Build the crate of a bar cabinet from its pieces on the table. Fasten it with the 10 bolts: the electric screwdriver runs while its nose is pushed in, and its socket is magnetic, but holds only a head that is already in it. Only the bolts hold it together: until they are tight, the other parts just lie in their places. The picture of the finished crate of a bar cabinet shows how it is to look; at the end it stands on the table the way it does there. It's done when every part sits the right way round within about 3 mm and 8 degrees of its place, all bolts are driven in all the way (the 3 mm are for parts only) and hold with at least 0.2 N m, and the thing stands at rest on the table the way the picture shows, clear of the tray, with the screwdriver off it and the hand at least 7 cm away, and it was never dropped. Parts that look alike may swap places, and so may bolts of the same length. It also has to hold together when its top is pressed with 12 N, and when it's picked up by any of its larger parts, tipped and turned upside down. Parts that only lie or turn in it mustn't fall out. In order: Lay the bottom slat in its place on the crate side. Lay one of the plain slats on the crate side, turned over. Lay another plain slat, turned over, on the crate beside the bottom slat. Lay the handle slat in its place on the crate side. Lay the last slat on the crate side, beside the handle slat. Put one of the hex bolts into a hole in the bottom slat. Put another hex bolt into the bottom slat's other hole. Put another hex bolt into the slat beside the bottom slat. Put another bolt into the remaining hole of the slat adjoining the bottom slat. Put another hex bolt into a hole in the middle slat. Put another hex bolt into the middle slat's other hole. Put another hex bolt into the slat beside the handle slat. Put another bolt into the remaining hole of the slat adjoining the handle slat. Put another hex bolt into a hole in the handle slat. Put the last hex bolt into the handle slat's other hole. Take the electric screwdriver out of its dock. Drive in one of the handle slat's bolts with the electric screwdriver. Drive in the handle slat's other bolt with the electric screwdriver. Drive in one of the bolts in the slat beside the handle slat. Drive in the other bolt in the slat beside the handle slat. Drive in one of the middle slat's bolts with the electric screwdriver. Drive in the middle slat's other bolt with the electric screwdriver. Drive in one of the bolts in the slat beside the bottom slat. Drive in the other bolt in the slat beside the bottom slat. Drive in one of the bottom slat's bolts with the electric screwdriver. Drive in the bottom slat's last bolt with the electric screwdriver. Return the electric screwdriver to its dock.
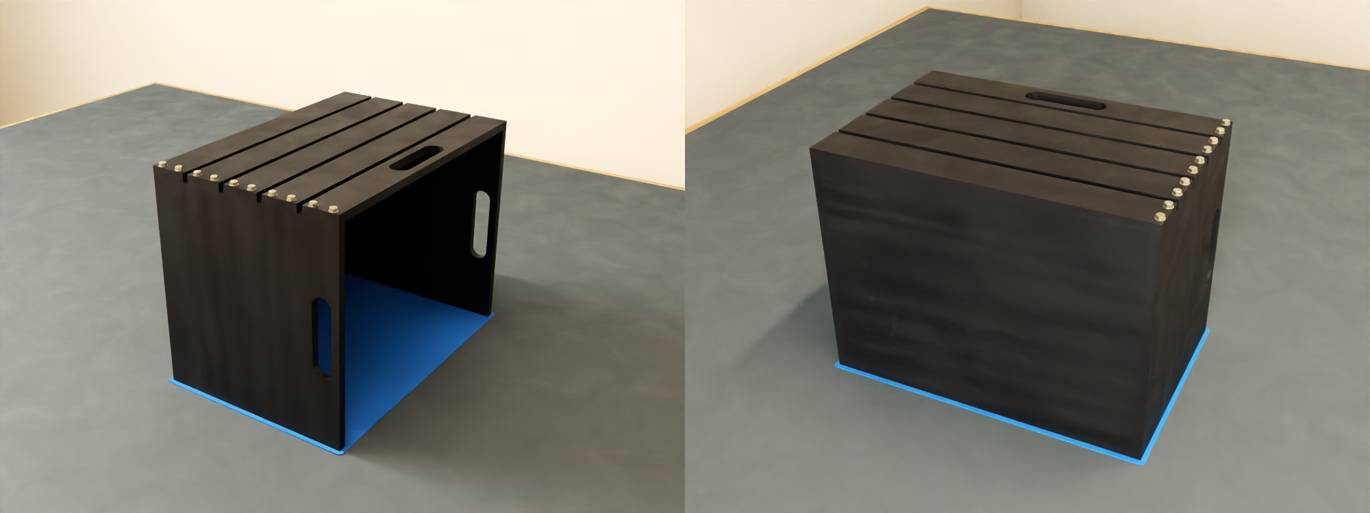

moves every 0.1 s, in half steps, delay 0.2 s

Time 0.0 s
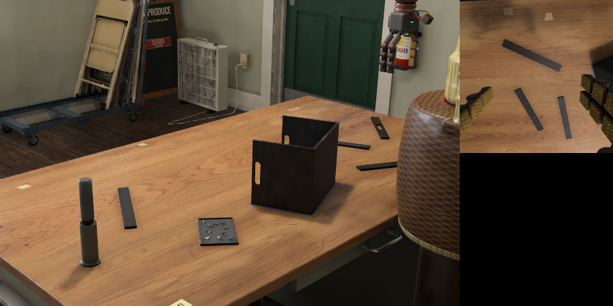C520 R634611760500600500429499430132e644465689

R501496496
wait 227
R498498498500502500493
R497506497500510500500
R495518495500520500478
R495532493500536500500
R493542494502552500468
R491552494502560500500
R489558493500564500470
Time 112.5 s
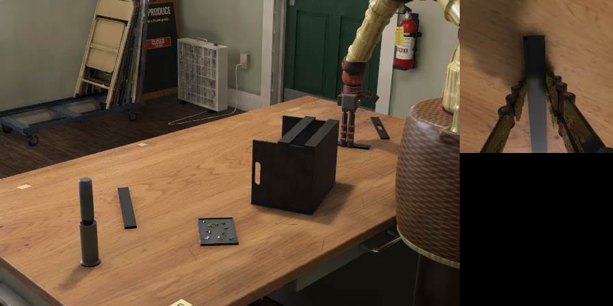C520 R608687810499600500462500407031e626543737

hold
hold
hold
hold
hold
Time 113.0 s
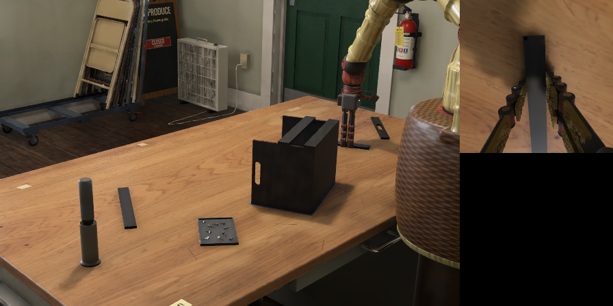C520 R608687810499600500462500407030e626543737

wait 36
R500486500
R500470502
R498446491500508500500
R491426469500520500500
R484410455500532500500
R481406450498540500500
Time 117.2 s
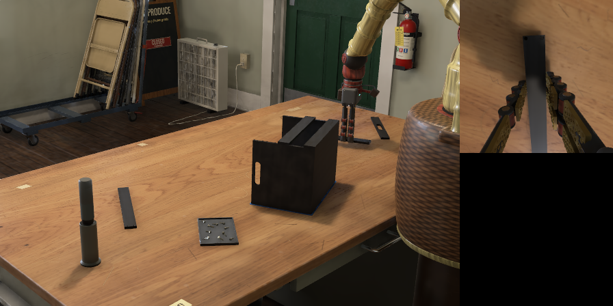C520 R607680809499600500458500409030e626538736

R481408448496542499500
R479408448498544500500
R479406448498544500500
R479406450498544500500
R476406451498544502500
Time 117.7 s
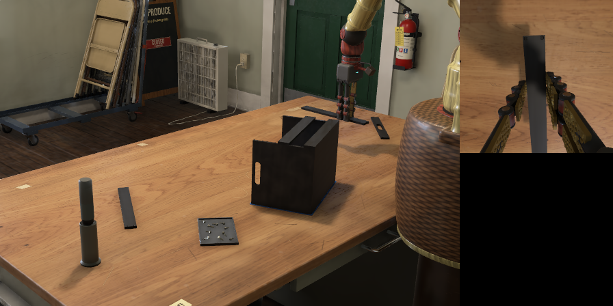C520 R602656796500600501428501430030e624514726

R474404451498544502500
R475404449498544500500
R470406444498544500500
R464422434498546500500
R459446421498548500500
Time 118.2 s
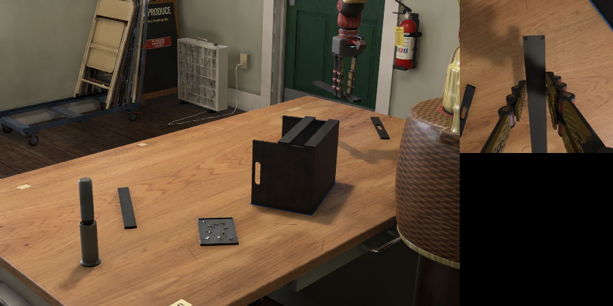C520 R596632783500600501407500464030e624493711

R457472410498546502500
R456488404498544502500
R457492402498544502500
R455488403498544500500
R454490405498544500500
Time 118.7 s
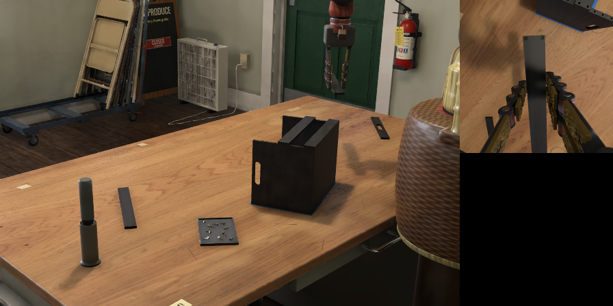C520 R585623761500600501400500505030e621481695

R452494407500542502500
R454500405500542502500
R457504400498544502500
R458506398498544502500
R455504401498542502500
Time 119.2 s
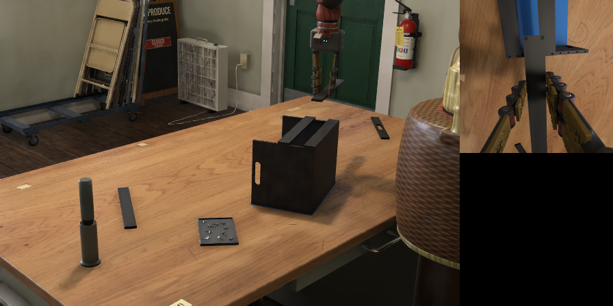C520 R572622736501600501410500544030e616475682

R455506403498542502500
R456512404498542502500
R465522422500534502500
R478534452500522502500
R492540482498510502500
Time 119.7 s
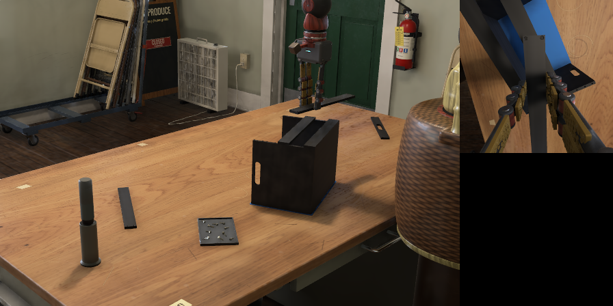C520 R560625710501600501434500575030e610473670

R500536498
R503522503
hold
R504498499
hold
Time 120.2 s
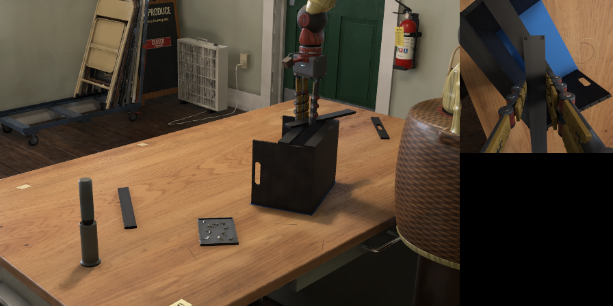C520 R558634707501600500439500580030e604477671

hold
hold
hold
hold
hold
